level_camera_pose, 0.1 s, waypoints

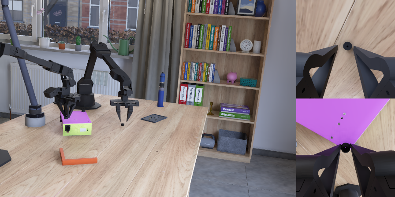R -349 438 1491, 1 100 0, 82 -1 -58, 19. L -95 504 1716, 0 100 0, -98 0 -21, 32. Camera 1298, 2 22 98, 100 -7 0
R413609623501600500582499442019 L476626679500600500402500479032

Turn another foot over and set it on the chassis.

R412612623501600500582499442015 L476627679500600499402500479032
